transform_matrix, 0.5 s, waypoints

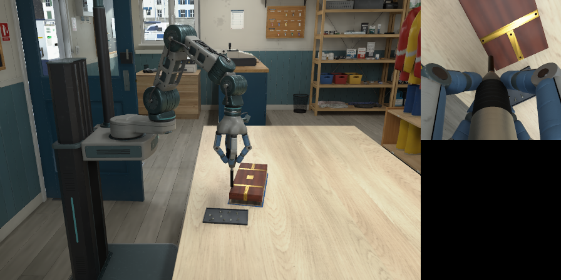R 491 -278 925, -4 -6 -100, 12 -99 5, 25, tips 0 -27 156, 29 0 156, 0 17 157, -16 0 157. Base. Camera 430 -1495 1374, -1 95 -30, 100 1 -1
matrix: 0.992 0.119 -0.040 0.491 0.117 -0.991 -0.060 -0.278 -0.046 0.055 -0.997 0.925; gripper: 0.025; thumb: 0.000 -0.027 0.156; index: 0.029 0.000 0.156; middle: 0.000 0.017 0.157; ring: -0.016 0.000 0.157
base: 0.000 0.000 0.000

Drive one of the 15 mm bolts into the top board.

matrix: 0.992 0.120 -0.038 0.493 0.117 -0.991 -0.060 -0.276 -0.045 0.055 -0.997 0.922; gripper: 0.010; thumb: 0.000 0.000 0.141; index: -0.018 -0.006 0.121; middle: 0.003 -0.015 0.135; ring: 0.016 -0.007 0.135
